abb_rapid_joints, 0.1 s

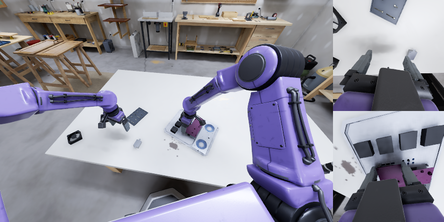R joints 132 8 8 105 -14 -35 -15, 483 -232 42, -1 0 -100, 68 -74 -1, 69. L joints 129 15 28 93 -26 -59 17, 536 163 111, 1 0 -100, -59 -81 -1, 91. Torso joints 701. Base. Camera 126 -18 654, 64 -15 -75, -22 -97 0
T_ROB_R: MoveAbsJ [132.3,8.2,7.6,105.2,-13.9,-34.6,-14.6], vmax, fine, tool0;
T_ROB_R: g_MoveTo 68.7;
T_ROB_L: MoveAbsJ [129.5,15.2,27.5,93.0,-25.8,-58.6,16.7], vmax, fine, tool0;
T_ROB_L: g_MoveTo 90.5;
Set_torso [700.8];
Set_base [0.0,0.0,0.0];

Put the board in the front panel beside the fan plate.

T_ROB_R: MoveAbsJ [132.1,8.1,7.5,105.2,-14.1,-34.1,-14.7], vmax, fine, tool0;
T_ROB_R: g_MoveTo 64.6;
T_ROB_L: MoveAbsJ [129.5,15.2,27.5,93.1,-25.9,-58.6,16.7], vmax, fine, tool0;
